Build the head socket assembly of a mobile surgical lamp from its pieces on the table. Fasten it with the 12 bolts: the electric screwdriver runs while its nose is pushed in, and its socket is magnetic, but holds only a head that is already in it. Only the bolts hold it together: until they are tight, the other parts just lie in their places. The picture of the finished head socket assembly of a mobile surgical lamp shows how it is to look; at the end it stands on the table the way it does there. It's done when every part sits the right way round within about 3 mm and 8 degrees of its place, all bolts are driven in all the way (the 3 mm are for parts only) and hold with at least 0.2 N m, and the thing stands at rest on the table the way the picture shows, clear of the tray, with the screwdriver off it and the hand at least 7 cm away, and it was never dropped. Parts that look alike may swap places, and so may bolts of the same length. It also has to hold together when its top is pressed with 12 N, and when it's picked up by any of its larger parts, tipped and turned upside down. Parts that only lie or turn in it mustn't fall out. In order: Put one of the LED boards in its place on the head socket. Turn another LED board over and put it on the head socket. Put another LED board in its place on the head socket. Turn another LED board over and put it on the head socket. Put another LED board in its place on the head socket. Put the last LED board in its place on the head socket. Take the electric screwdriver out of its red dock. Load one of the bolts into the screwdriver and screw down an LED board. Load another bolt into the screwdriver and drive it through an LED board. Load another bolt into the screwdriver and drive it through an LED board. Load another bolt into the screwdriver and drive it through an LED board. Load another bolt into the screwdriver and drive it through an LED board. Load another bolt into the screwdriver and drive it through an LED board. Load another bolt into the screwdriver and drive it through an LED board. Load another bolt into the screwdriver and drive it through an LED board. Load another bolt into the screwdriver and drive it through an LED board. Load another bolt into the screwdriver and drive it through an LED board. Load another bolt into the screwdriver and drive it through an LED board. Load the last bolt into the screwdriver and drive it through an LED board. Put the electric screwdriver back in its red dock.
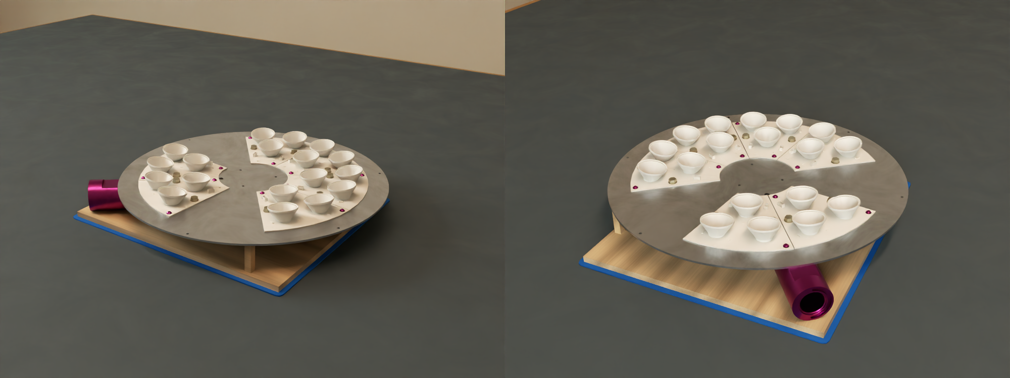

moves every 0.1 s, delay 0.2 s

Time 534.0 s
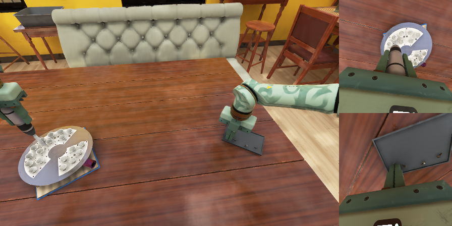C546 R559635345496600496583501444002e605550300 L386598334496600500599504513032e376543261 E492546

R482485496498486506500 L502490499500498500500
R470486493498478511500 L509481498500495500500
R460490489498470516500 L517475496500492500500
R453494487498465519500 L526475494500487500500
R449497487499463521500 L534478493500483500500
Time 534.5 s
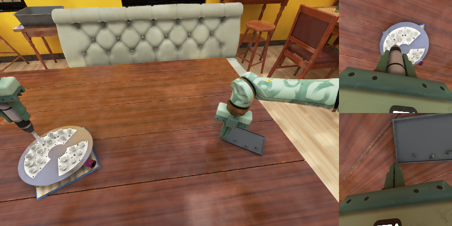C546 R549628343486599492594511468002e605548301 L389592334496600500598504518032e376541261 E492546

R447498486502463522500 L541484492499481500500
R447498485504464524500 L545490491499480499500
R448498485506465525500 L547495491500479499500
R448498486508466527500 L548498491500479500500
R448498485510468528500 L549498490500480500500
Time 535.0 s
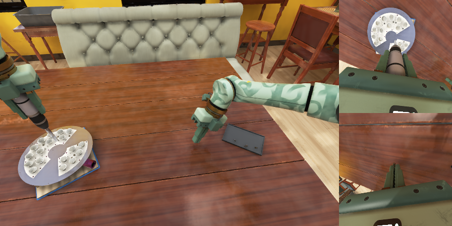C546 R523627336460588474581548534002e595554305 L409584330496600499587504550032e378535263 E492546

R448497485512470529500 L550498489500480500500
R448496484514471530500 L549498489500479499500
R449496485515473531500 L548499490500479499500
R449497486516475532500 L548499490500480500500e522484519
R449497487518478533500e465525496 L547499491500481500500
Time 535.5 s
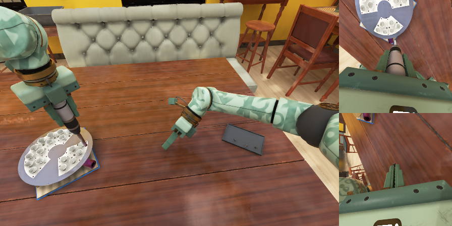C546 R492626328436564458508560579002e579569306 L437584325497600498558504581032e386528273 E492546

R450497487519480533500 L542501492499483500500
R453497487519483532500 L534502493500486499500
R459502488517486528500 L523507494500490499500
R468503492514489523500 L513507498500494499500
R480503494509493515500 L505506499
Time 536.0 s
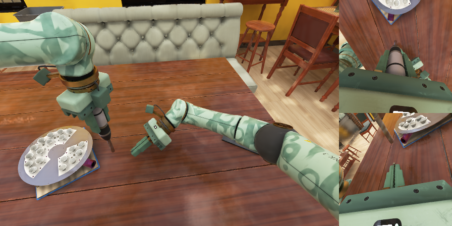C546 R465626322423537448452519585002e558580303 L457586321498600496532504595032e398522281 E492546

R489504495506497509500 L501504499
hold
hold
R500499500500500500500
hold
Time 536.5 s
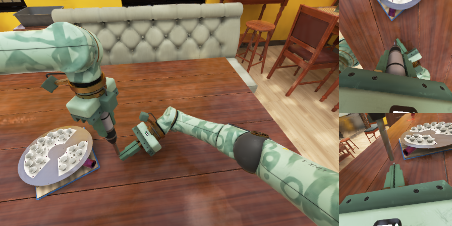C546 R459627320421530446444503583002e549582300 L458588321498600496530504595032e398523282 E492546

hold
hold
L501499499
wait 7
L500501500
L500504500
L500504500
L500503500
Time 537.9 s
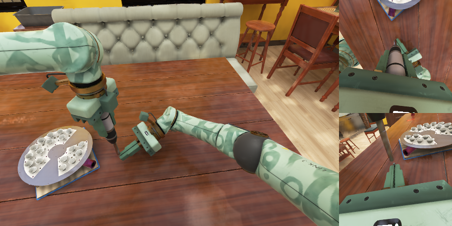C546 R459627321421530446444503583002e549582300 L458589321498600496530504595032e398524282 E492546

L500502499
L500501499501502501500
L500500500501513501500
L500499500500525500500
L500499500500530500500
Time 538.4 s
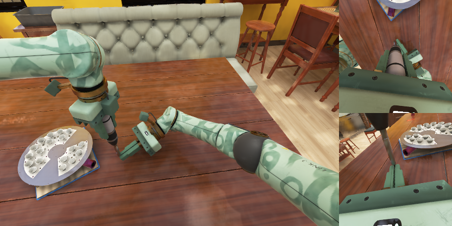C546 R459627321421530446444503583002e549582300 L458591321498600497531504595032e399525282 E492546

L500500499500530500500
L500500499500530500500
L500500499500529500500
L500500500500529500500
L500500500501530500500
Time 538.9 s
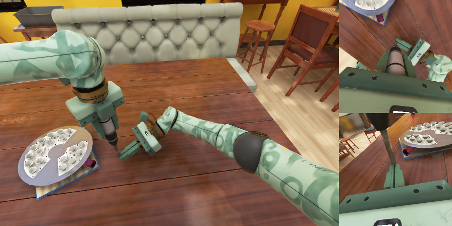C546 R459627321421530446444503583002e549582300 L459591321497600498575504566032e398530282 E492546

L501500499501530500500
L500499499500530500500
R501499499 L500499500500529500500
L500499500500529500500
L500499500501530500500
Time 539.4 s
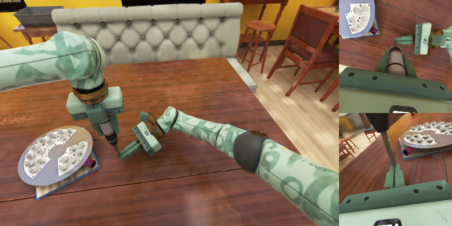C546 R459627321421530446444503583001e549582300 L460592321496600500599504515032e397536283 E492546

L501499500501530500500
L501499500501530500500
L501499500501530500500
L500499499501529500500
L500499499501529500500
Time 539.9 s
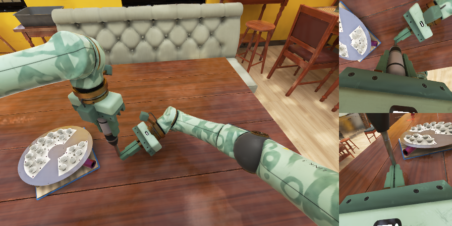C546 R459627321421530446445503583002e550582300 L460592321497600502589503455032e397542283 E492546

L500499499501530500500
L501499500500527500500
L501499500500516500500
hold
hold
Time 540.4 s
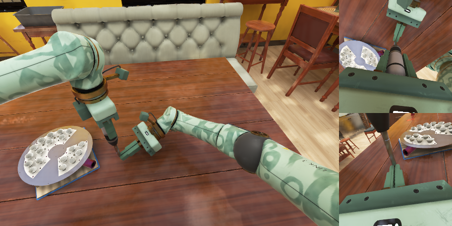C546 R459627321421530446445503583002e550582300 L460592320499600503557503418032e398546283 E492546

hold
hold
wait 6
R500500499500500500519 L500499499
hold
hold
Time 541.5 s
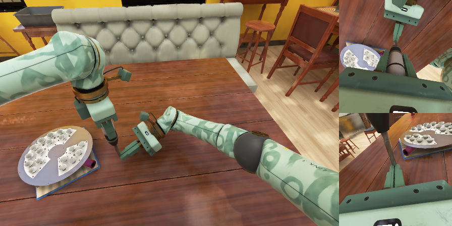C546 R459627321421530446445503583001e550582300 L460592320499600503554503416032e398546283 E492546

hold
hold
hold
L500499500
hold
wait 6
